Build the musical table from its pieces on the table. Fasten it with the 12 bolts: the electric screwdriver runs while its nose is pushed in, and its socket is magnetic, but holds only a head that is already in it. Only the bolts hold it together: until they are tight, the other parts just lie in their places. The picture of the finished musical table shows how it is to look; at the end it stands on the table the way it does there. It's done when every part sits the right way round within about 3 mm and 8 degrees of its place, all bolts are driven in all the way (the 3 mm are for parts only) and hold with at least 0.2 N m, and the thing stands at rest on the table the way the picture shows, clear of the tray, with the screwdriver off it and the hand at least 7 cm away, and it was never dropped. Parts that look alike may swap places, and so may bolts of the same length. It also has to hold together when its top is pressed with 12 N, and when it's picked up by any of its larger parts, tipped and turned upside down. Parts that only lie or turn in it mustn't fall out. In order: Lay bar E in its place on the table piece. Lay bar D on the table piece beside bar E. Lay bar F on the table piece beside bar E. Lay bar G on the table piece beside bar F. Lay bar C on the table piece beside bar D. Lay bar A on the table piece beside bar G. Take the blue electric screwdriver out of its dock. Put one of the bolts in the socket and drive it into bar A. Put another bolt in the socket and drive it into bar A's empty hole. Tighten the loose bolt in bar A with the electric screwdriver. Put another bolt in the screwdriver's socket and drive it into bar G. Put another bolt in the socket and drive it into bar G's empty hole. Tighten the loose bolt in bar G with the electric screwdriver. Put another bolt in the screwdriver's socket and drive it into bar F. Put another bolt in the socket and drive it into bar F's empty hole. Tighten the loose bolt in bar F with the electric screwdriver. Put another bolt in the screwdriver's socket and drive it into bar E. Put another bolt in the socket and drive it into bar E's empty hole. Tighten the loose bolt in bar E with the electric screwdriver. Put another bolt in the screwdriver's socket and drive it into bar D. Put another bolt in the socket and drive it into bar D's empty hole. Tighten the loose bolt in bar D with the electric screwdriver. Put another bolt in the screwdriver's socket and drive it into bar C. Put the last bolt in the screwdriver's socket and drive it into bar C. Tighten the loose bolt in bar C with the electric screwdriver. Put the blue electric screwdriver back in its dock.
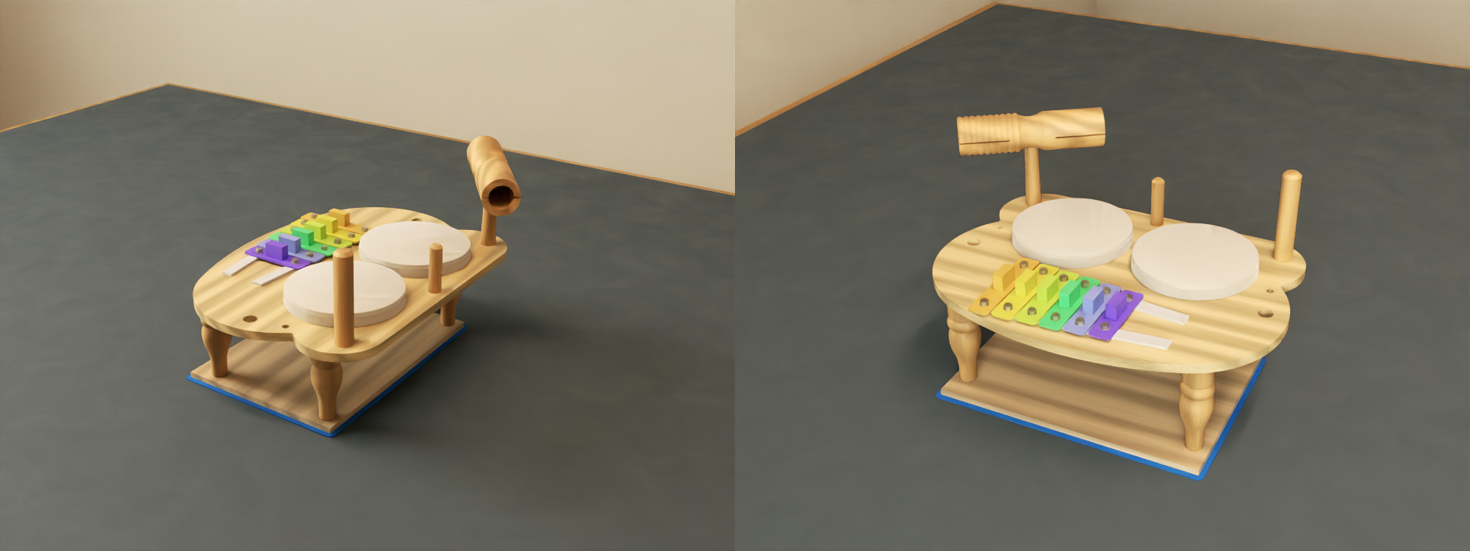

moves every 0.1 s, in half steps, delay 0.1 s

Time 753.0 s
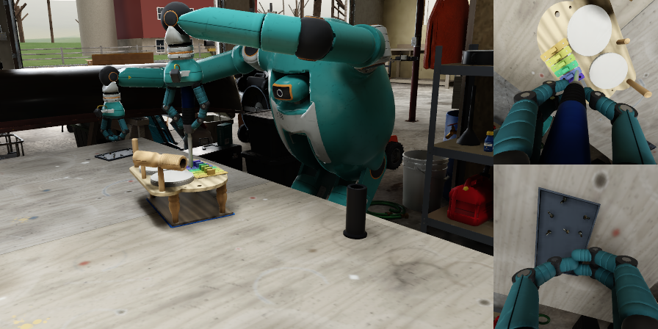C516 R379586648499600501415499553000t500495628i512503629m488504630e442533688 L464547509504600501401504514017t500517645i512482646m488485647e534502495

R497500486500556500500
R497500486500556500500
R496500489500556500500e497514486 L500508500
R498500488500554500500
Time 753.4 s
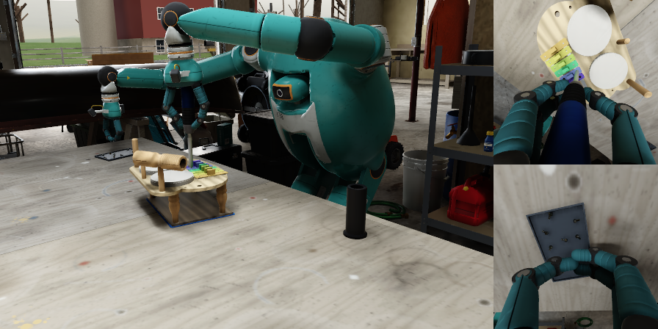C516 R379587645500600501449499586000t500495628i512503629m488504630e441535686 L464548510504600501401504514017t500517645i512482646m488485647e534502495

R497500486500554500500 L500508500
R495498487500556500500
R500502488500556500500
R500500488500556500500
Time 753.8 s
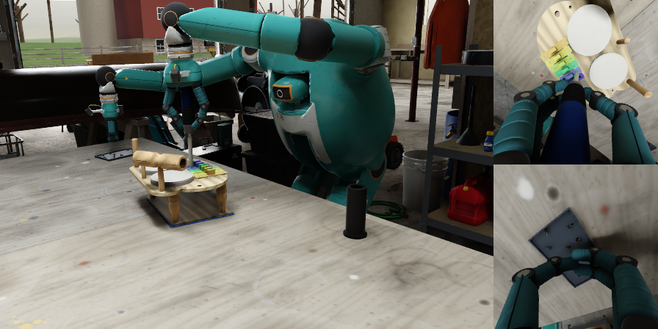C516 R378587642500600501489499599000t500495628i512503629m488504630e440537683 L464547510504600501401504514017t500517645i512482646m488485647e534502495

R499500486500556500500
R497500486500556500500e499514484 L500508498
R497502486500556500500
R497500486500556500500
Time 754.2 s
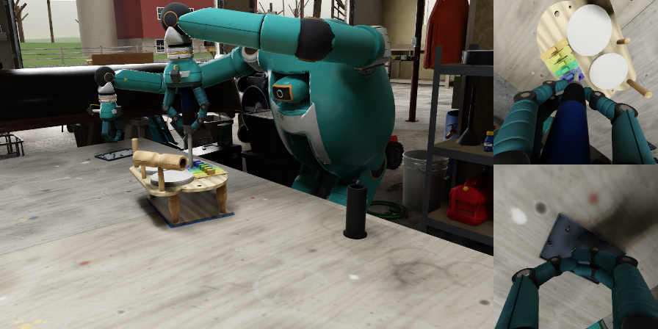C516 R378587640500600500526500596000t500495628i512503629m488504630e440539680 L464548509505600501401504515017t500517645i512482646m488485647e534502495

R497498486500554500500
R497500486500554500500 L500508498
R497502486500556500500
R498500488500556500500e500512482 L500508500
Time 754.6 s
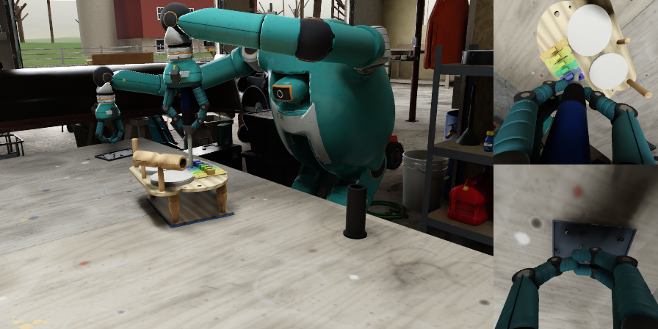C516 R378586636500600500567500574000t500495628i512503629m488504630e439540677 L464548509505600501401504514017t500517645i512482646m488485647e534502495

R500500488500556500500
R500502488500556500500
R500502488500556500500
R497500486500556500500e496496493
